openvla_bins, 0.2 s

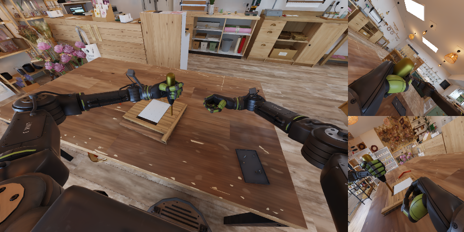R 154 -34 582, -83 55 0, -48 -73 49, 0, tips 18 40 104, 19 54 106, 6 43 68, -10 41 60, -21 40 55. L 33 -91 454, 73 44 -52, -66 65 -37, 0, tips 36 -65 102, 20 -35 72, 5 -33 72, -8 -29 69, -21 -28 67. Base. Head 17 47. Camera 537, 0 -68 -73

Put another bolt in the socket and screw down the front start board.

124 139 121 146 123 105 0 128 127 129 128 129 129 128 128 130 128 128 130 128 128 130 128 128 128 128 128 128 1 128 128 128 128 128 128 128 128 128 128 128 128 128 128 128 128 128 128 128 128
